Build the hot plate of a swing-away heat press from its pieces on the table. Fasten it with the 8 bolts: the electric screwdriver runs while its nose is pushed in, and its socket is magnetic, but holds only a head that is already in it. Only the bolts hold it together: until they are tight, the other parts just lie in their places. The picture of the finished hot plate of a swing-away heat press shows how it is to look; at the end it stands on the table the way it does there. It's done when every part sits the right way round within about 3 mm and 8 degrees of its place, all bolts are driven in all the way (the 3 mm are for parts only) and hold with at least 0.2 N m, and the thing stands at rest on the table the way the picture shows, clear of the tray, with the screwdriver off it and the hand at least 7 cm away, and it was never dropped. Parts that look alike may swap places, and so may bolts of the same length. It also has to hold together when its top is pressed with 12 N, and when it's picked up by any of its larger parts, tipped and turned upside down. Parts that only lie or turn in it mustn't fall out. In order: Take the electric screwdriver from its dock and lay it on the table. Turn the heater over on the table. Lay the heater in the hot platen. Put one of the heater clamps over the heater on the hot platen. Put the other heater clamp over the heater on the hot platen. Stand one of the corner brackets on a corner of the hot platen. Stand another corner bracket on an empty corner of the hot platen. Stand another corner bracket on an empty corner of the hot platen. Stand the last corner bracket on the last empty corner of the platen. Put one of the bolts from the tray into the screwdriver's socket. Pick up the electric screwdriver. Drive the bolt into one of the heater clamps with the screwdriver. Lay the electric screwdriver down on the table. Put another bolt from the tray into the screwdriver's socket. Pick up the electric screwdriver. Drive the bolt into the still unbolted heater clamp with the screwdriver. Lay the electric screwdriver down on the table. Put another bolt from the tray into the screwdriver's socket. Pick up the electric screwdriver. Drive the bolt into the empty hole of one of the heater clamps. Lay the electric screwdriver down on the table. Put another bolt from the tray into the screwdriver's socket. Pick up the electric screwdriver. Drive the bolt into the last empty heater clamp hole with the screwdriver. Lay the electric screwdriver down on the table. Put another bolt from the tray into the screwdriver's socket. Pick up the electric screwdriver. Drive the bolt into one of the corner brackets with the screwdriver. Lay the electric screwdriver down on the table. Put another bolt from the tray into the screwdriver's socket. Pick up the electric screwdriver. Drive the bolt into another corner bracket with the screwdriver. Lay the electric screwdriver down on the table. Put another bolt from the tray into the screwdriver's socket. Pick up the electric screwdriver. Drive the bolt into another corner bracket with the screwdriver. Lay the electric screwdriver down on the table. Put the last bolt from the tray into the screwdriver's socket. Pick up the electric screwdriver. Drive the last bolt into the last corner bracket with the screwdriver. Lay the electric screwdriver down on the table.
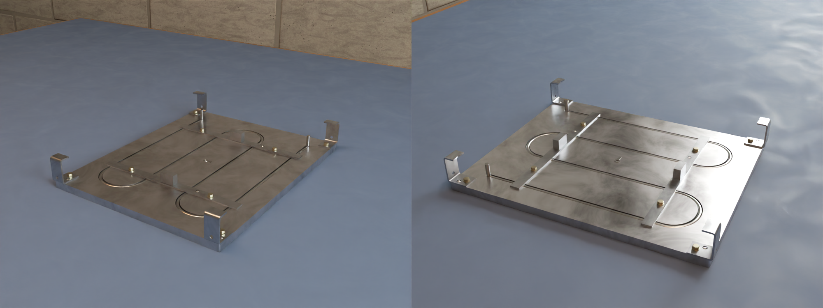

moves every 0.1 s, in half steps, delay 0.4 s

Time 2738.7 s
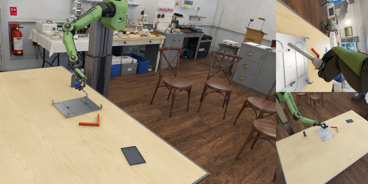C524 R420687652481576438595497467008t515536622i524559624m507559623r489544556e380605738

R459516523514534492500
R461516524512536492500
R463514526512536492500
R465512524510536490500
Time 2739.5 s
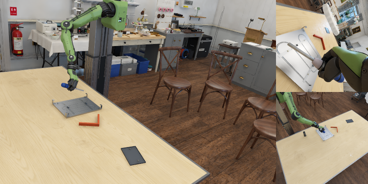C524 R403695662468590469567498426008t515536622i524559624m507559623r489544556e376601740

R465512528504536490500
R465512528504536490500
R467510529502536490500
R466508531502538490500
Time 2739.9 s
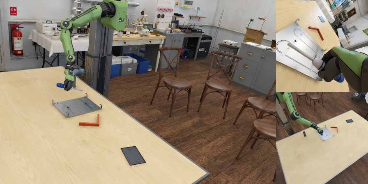C524 R395698668468593483545499411008t514537622i524559624m507559623r489544556e375600742

R469506529501534492500
R476504524499526494500
R481504519499520494500
R483504517499518496500
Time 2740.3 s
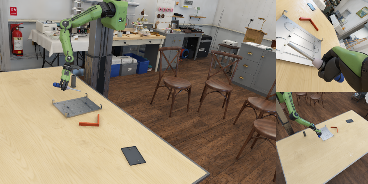C524 R388701674472596493520499402008t514537622i524559624m507559623r489544556e373600744

R481504517499518496500t501520493
R483502517499518496500m499492496
R482502519499518496500
R483504517499520496500t501520492
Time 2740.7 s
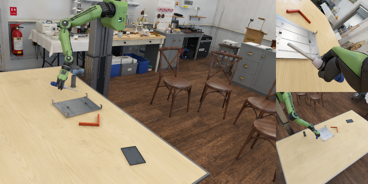C524 R383703679477597498500498400007t514537622i524559624m507559623r489544556e372600746

R483504517499520496500
R483504517499518496500
R483504517499518496500
R483504517497518495500
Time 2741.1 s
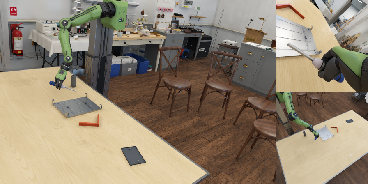C524 R379704683480598500487498401008t514536623i524559624m507559623r489544556e371599748

R483502517497518495500
R483500517496518497500
R482500519496518497500
R482502519497518495500
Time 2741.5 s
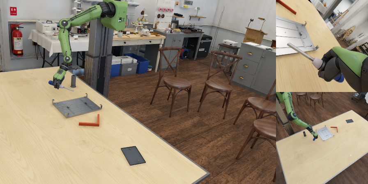C524 R376705686483599501473497404007t514537622i524559624m507559623r489544556e370600749

R482502519497518495500
R484502520496518497500
R486502520496518497500
R484502520496520497500
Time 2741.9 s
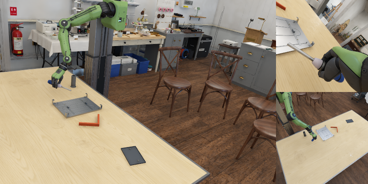C524 R372706690486599501461496408007t514537622i524559624m507559623r489544556e369600751

R482502523495522495500
R477502528493526495500t502520492
R477500528493524495500
R487500516496514497500
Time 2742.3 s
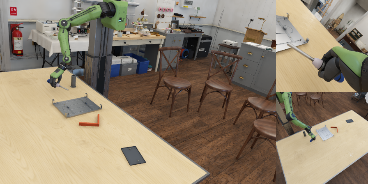C524 R369707694489599500449495414007t514537622i524559624m507559623r489544556e369600753

R497498506
hold
hold
hold
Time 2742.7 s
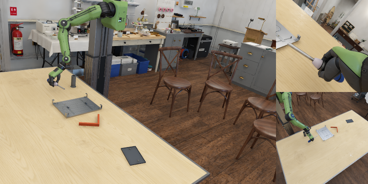C524 R365708699493600497435493425007t514537622i524559624m507559623r489544556e367600755

hold
R497498504 B504500495
R488498510500504500500 B514500484
R472498520500508500500 B526499468
